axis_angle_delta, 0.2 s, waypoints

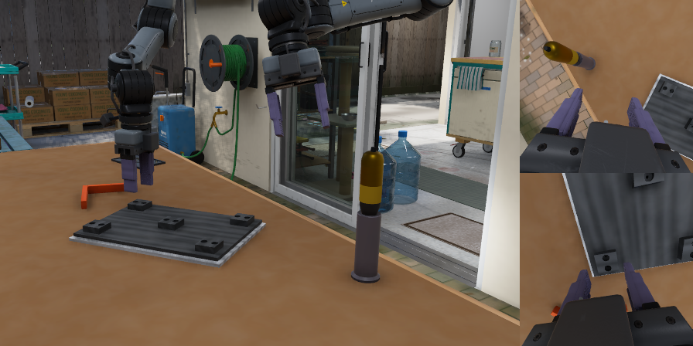R 340 19 72, 0 -1 -100, 89 45 0, 52. L 241 411 242, 10 35 -93, 62 -75 -22, 70. Base. Camera 905 1049 400, -64 -72 -26, -75 66 1

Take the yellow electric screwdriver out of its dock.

right position: 0.0 0.0 0.0; rotation: 0.59 0.79 -0.17 0.1
left position: 0.8 2.5 0.4; rotation: -0.25 0.31 -0.92 7.6
base: 0.0 0.0 0.0
